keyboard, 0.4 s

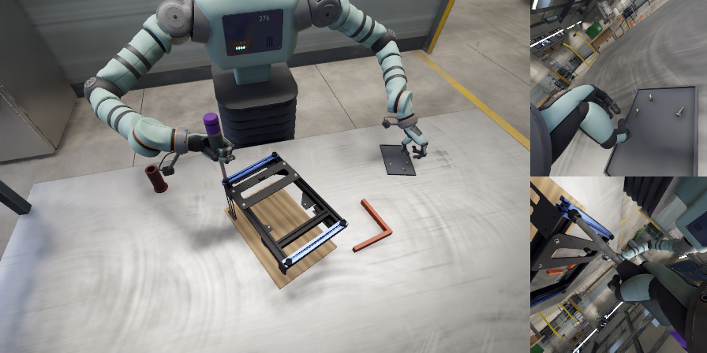R -92 478 455, 82 16 -54, 51 19 84, 0, tips 31 55 85, 16 29 61, 4 27 61. L 499 725 675, -1 98 -19, -73 12 68, 5, tips 14 -27 90, 15 -52 92, 6 -37 63. Base. Camera 744, -3 77 64, 100 4 0

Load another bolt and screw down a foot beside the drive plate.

R> f3 L> x1
